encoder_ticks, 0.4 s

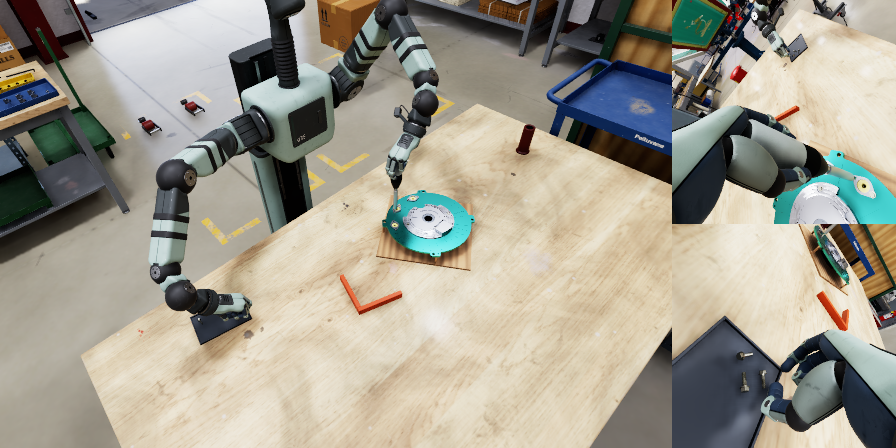R joints 126 57 -21 65 -41 -62 -95, 411 -510 24, 0 0 -100, 30 95 0, 7, tips 14 25 91, 15 54 92, 6 36 62, -8 34 55. L joints 152 11 12 106 -29 -36 -57, 455 57 213, -1 -3 -100, -15 99 -3, 27, tips 13 -19 104, 20 -58 105, 5 -58 106, -9 -36 47. Torso joints 626. Base. Camera 1077 -656 983, -55 42 -72, 66 75 -7
3486,2691,1813,2789,1579,1338,971,7,14,25,91,15,54,92,6,36,62,-8,34,55,3781,2169,2182,3257,1720,1643,1400,27,13,-19,104,20,-58,105,5,-58,106,-9,-36,47,626,0,0,2048

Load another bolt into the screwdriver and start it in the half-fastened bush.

3487,2691,1812,2789,1578,1338,970,7,14,25,91,15,55,92,6,37,62,-8,34,55,3783,2170,2183,3256,1719,1641,1402,12,16,-49,93,18,-42,100,5,-45,101,-9,-36,47,626,0,0,2048
